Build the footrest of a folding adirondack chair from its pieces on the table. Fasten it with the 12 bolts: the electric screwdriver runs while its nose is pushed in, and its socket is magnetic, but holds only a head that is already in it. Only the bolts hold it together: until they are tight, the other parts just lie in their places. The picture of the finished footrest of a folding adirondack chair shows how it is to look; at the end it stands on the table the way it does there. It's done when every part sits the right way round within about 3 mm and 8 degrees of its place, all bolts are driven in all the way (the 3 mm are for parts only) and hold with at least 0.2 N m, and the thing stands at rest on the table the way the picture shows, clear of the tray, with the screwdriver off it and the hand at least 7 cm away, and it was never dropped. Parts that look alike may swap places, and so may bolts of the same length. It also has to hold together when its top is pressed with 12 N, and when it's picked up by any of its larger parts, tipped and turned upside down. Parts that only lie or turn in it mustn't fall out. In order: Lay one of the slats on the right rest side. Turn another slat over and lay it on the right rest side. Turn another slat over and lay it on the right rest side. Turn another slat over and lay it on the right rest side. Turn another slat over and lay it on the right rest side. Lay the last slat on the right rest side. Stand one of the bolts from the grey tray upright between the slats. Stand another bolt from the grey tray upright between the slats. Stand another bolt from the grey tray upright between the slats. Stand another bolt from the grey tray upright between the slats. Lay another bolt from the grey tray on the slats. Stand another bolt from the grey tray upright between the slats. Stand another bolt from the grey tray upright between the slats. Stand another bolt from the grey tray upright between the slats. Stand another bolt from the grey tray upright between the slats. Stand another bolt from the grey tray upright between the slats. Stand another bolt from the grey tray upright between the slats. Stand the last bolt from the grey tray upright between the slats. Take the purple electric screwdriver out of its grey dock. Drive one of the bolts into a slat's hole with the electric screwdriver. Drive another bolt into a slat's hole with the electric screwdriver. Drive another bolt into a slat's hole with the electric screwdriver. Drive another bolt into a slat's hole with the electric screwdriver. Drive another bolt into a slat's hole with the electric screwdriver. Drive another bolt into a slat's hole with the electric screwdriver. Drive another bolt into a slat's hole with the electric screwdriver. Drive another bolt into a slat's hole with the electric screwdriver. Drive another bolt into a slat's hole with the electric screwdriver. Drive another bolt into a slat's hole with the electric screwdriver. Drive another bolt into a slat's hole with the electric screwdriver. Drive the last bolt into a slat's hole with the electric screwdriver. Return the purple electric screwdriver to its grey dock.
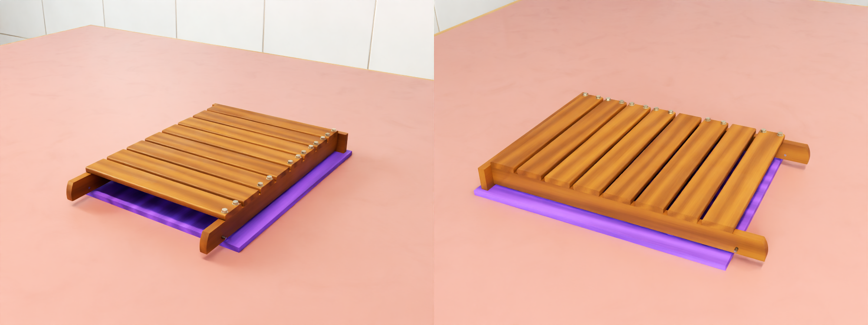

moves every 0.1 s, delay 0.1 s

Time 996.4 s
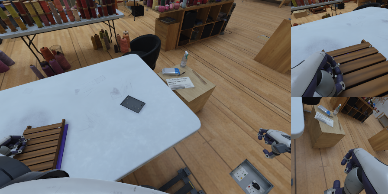C549 R628641296500600500521500598027t516518607i516576607m506544575r490540566l479539559e619601191 L344664303551585512524500403000t518462606i519444607m507455563r490457556l478458551e380602219 E512549

Lt499503501m500501508r500503504l500501504
Lm500500506r500501505
Lm500500502r500501505l500500502
Lt500501500m500500502r500500504
